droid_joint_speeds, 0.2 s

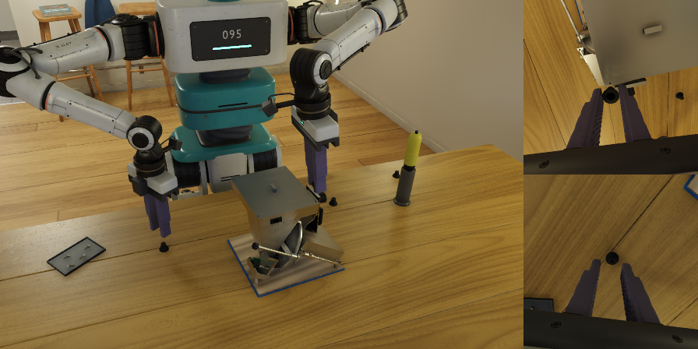R joints 92 57 -118 123 -104 67 -53, 352 -243 67, 0 1 -100, 86 51 0, 30. L joints 110 14 -112 78 -71 85 -30, 510 90 236, 0 13 -99, -100 -2 0, 23. Torso joints 384. Base. Camera 1229 -258 753, -81 25 -53, 30 96 0

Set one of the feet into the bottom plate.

[0.00, 0.00, 0.00, 0.00, 0.00, 0.00, 0.00, 0.77, -0.01, 0.01, -0.01, 0.03, -0.01, -0.02, 0.02, 0.84, 0.000, 0.000, 0.000, 0.00]
